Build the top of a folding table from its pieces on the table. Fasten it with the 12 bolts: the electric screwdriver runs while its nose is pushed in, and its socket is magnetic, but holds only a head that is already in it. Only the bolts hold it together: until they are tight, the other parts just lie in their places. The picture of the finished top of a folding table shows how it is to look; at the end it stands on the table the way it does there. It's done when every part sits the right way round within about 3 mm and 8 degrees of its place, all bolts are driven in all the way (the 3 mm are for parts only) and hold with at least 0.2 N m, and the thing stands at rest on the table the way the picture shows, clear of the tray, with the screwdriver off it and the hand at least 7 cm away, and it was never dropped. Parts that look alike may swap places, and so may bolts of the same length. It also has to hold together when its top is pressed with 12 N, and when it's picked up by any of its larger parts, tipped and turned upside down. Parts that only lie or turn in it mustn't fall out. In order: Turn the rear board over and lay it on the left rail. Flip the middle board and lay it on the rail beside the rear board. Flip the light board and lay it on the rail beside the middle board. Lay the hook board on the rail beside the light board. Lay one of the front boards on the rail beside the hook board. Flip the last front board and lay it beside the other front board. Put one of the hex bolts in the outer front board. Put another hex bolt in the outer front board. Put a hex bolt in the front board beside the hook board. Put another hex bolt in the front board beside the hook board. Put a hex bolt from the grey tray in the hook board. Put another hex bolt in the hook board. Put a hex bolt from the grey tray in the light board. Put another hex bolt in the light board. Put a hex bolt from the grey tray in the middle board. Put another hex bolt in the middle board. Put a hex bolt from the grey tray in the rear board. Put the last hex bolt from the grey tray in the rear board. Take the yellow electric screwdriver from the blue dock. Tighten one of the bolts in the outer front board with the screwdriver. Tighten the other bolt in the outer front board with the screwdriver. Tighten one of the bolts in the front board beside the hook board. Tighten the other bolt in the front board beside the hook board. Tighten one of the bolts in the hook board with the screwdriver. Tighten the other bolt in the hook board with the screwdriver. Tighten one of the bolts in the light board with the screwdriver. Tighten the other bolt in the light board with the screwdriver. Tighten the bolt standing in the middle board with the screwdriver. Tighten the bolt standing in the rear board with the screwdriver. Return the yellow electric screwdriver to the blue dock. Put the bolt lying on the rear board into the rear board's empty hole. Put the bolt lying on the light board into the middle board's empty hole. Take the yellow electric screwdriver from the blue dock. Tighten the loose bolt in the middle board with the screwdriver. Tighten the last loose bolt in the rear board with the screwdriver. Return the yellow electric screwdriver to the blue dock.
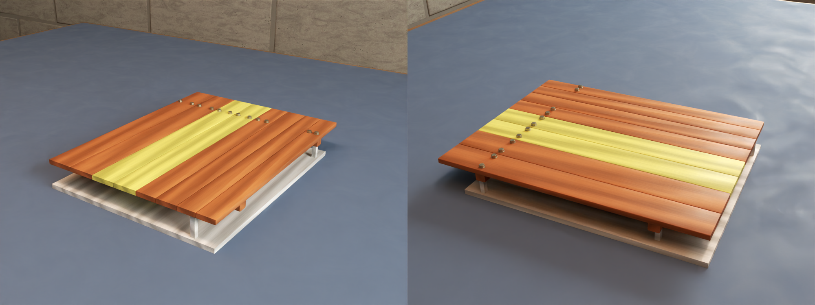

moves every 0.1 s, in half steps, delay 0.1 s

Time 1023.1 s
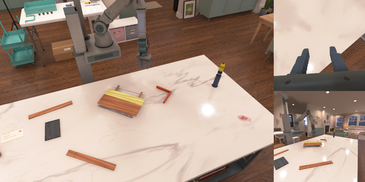C545 R509742562510599496409510541041e490603596

R503500506500498500500 B430502499
R503498508 B434502500
R503500508500498500500 B438501501
B444501502
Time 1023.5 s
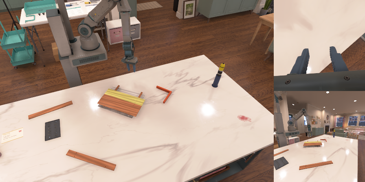C545 R481742552510599496409511541041e463602585

R500500502 B451501502
R502500502 B459501501
B467501502
B476501502
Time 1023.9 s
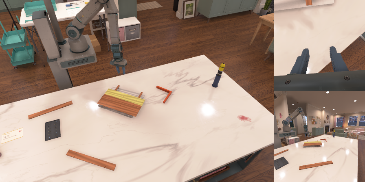C545 R462742545510599496409511541041e443602578

B486501502
hold
R502502498 B500501497
R499500492500502500500 B500501489
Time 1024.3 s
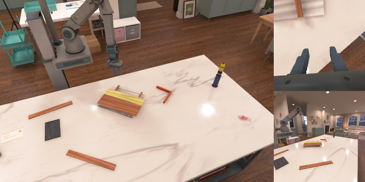C545 R455742543510599496409511540041e436602576

R492500483500504500500 B500501479
R487500473500506500500 B500501471
R489500473500508500500 B500501465
R490500475500508500500 B500501459
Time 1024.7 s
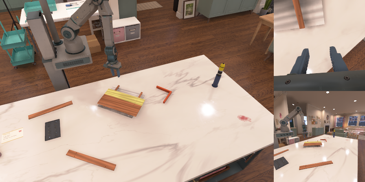C545 R452742535510599495412511547041e436603570

R488500478500506500500 B500501453
R488500480500506500500 B500501447
R488500482500506500500 B500501441
R487500483500506500500 B500501436
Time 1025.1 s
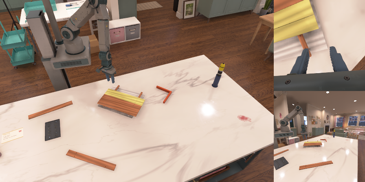C545 R443742518508599494422511562041e433603556

R489500485500506500500 B500501432
R489500487 B500501427
R488498488500504500500 B501501423
R486498489500504500500 B501501419
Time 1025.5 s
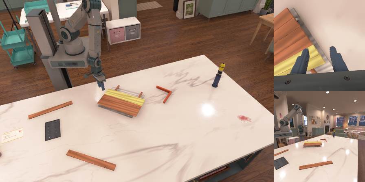C545 R426742499507599492439511578041e427604539

R488500491500504500500 B501501416
R488500493500504500500 B500501414
R491500494 B500501412
R495500497500502500500 B501501411
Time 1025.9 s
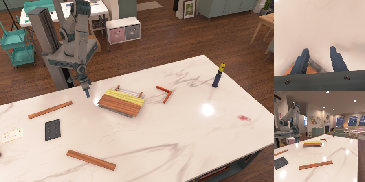C545 R402742482504599491462510592041e414604522

R496500499 B501501411
B501501411
B501501412
B501502413
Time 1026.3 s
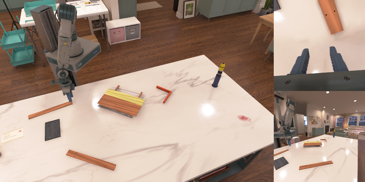C545 R374742473502599490487510599041e397604508

R504500500 B501502415
R506500501 B501502418
R508500501500498500500 B501502422
R511500500500496500500 B501502425
